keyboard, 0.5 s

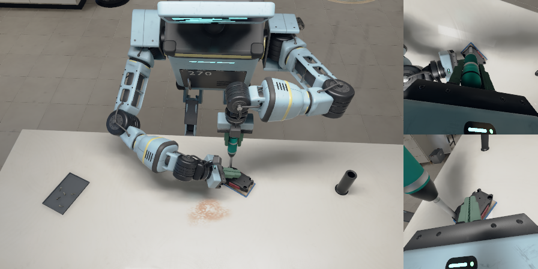R 121 1012 640, 87 46 18, 21 -1 -98, 1. L 102 880 684, 0 100 -1, 100 0 -5, 32. Base. Camera 1073, 0 78 63, 100 0 0

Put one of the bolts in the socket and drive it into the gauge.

R> z4 L> f1 s1 x32
